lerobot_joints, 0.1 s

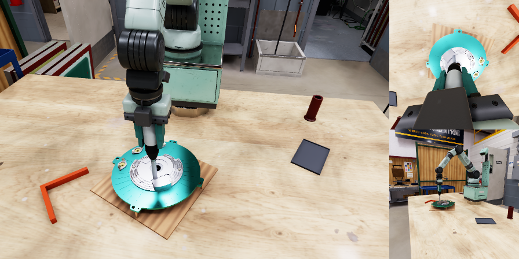R joints 0 36 -1 106 1 38 1, 477 -33 201, 0 0 -100, -2 -100 0, 35. Camera 916 107 600, -78 -6 -62, -11 99 3
{"j1.pos": -0.2, "j2.pos": 35.8, "j3.pos": -0.8, "j4.pos": 105.6, "j5.pos": 0.6, "j6.pos": 37.9, "j7.pos": 0.5, "grip.pos": 37}

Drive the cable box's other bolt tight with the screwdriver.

{"j1.pos": -0.2, "j2.pos": 36.2, "j3.pos": -0.8, "j4.pos": 105.3, "j5.pos": 0.6, "j6.pos": 38.6, "j7.pos": 0.5, "grip.pos": 0}
